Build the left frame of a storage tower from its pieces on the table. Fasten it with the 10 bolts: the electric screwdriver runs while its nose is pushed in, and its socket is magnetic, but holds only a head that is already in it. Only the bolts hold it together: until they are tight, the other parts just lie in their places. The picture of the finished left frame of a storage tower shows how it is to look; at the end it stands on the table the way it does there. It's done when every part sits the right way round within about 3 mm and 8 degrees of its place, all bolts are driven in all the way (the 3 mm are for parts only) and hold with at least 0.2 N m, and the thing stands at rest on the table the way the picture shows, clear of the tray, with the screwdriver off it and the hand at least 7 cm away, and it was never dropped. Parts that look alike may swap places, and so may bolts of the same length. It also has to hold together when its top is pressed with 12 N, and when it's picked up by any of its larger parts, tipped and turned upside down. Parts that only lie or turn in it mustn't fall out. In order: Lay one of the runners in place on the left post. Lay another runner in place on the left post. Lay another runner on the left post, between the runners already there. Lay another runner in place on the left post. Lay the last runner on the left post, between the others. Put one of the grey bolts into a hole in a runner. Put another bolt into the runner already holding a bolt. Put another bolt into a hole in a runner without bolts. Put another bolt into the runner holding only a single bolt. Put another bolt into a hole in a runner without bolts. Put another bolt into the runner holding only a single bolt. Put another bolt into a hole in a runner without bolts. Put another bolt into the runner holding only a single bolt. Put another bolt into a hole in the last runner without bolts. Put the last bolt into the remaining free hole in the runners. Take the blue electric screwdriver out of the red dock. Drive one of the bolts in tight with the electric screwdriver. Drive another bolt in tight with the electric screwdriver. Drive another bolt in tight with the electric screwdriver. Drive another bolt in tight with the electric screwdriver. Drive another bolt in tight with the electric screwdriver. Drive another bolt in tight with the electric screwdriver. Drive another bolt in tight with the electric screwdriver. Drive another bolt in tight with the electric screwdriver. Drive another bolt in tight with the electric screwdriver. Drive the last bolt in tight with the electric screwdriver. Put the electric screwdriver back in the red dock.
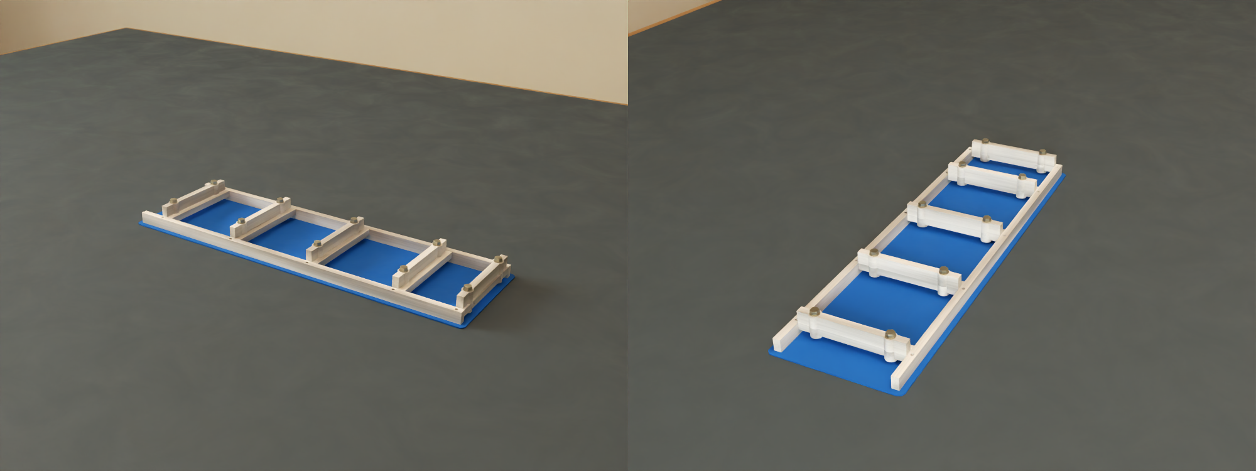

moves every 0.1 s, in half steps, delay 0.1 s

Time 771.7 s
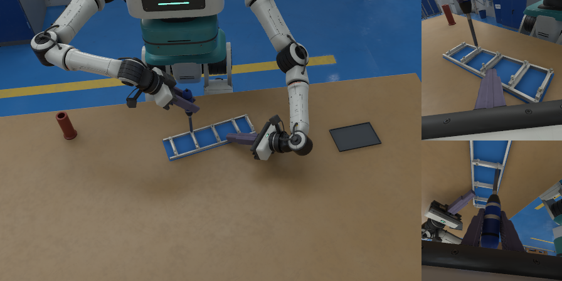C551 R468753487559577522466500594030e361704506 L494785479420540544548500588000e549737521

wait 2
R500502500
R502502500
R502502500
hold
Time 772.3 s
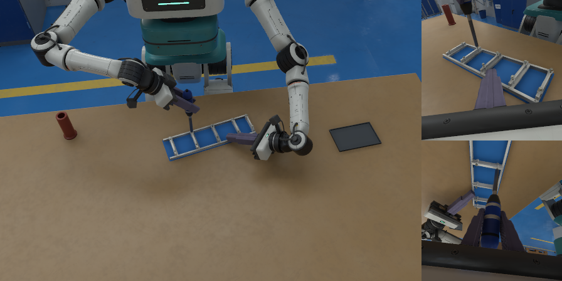C551 R468754487559577522466500594030e361704506 L494785479420540544548500588000e549737521

hold
R498500498
hold
R502500500
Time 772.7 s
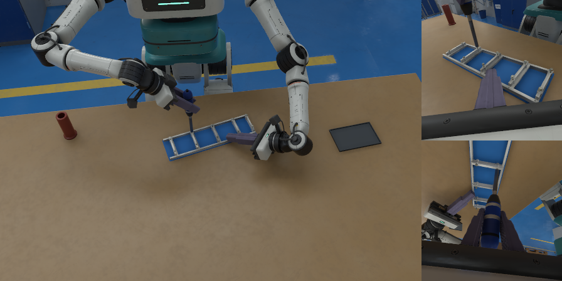C551 R468754487559577522465500594030e361705506 L494785479420540544548500588000e549737521

hold
hold
R500500498
hold
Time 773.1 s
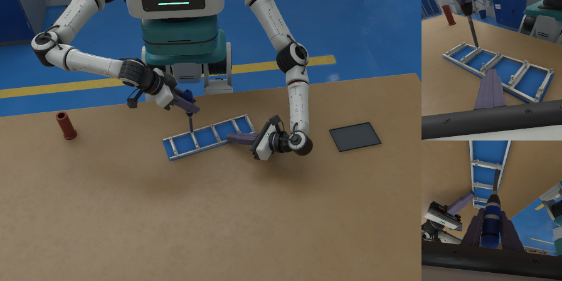C551 R468754487559578522466500594030e361704506 L494785479420540544548500588000e549737521

hold
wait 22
R500502500
hold
R500506500
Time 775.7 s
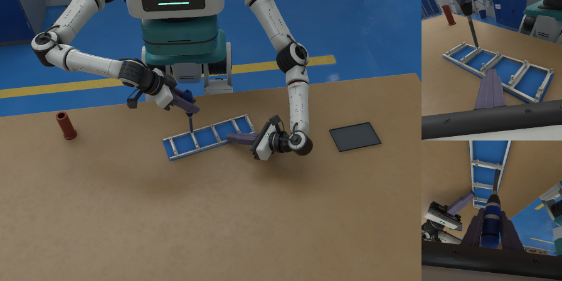C551 R468754487559577522466500594030e361704506 L494785479420540544548500588000e549737521

R500508498
R498510498
R500510500
hold
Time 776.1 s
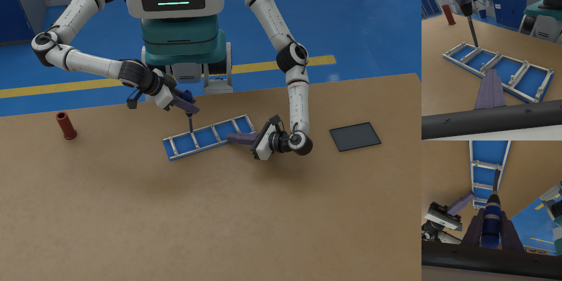C551 R468754487559577522465499594030e361705506 L494785479420540544548501588000e549737521

R500510500
hold
R500510500
R500512500
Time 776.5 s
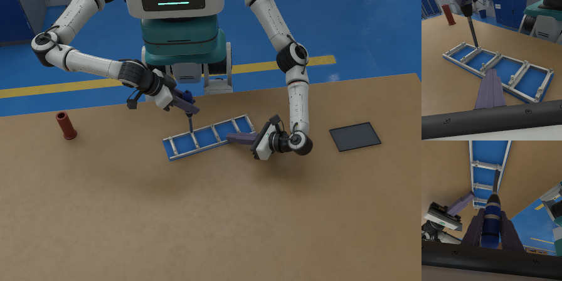C551 R468755487559577522466500594030e361705506 L494785479420540544548501588000e549737521

hold
hold
R500510500
hold
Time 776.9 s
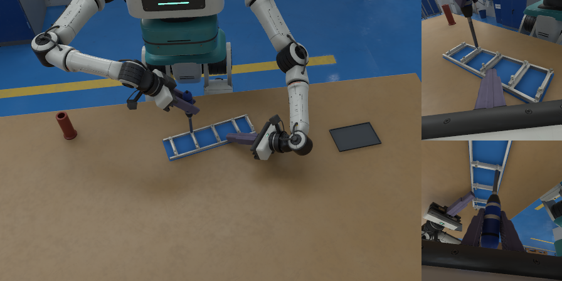C551 R468755487559577522465500594030e361705506 L494785479420540544548501588000e549737521

hold
R500512500
hold
hold
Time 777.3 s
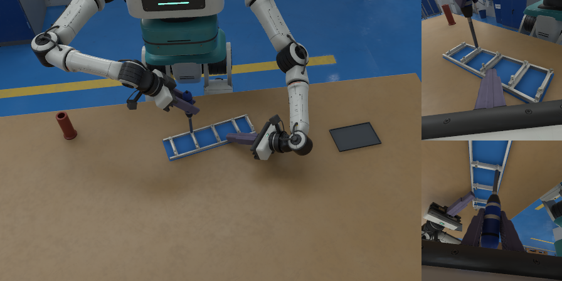C551 R468755487560577522466500594030e361705506 L494785479420540544548501588000e549737521

hold
R502510500
hold
hold
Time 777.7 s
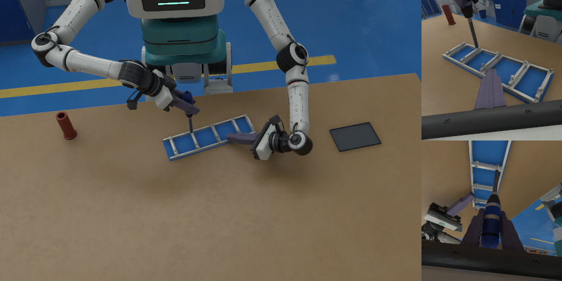C551 R468756487559577522466500594030e361705506 L494785479420540544548501588000e549737521

hold
R500510500
hold
R500512502
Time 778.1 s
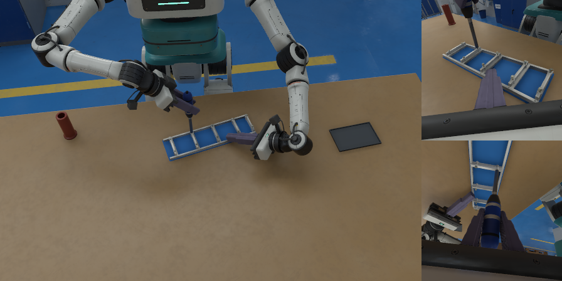C551 R468756487559577522465500594030e361705506 L494785479420540544548500588000e549737521

hold
hold
R502510500
hold
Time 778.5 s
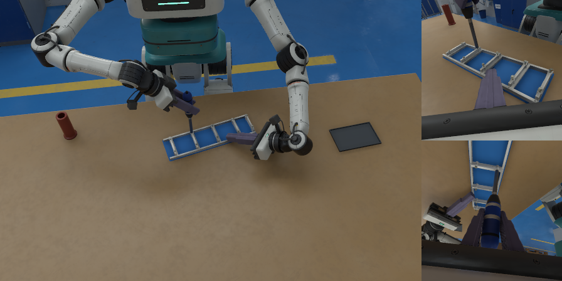C551 R468756487560577522466500594030e360705506 L494785479420540544548500588000e549737521

hold
hold
R500510500
hold
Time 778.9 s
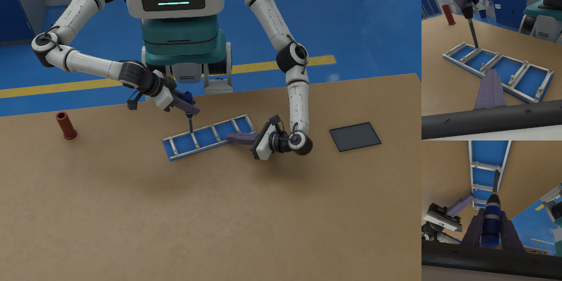C551 R468756487559578522466500594030e361705506 L494785479420540544548500588000e549737521

hold
R500512500
hold
hold
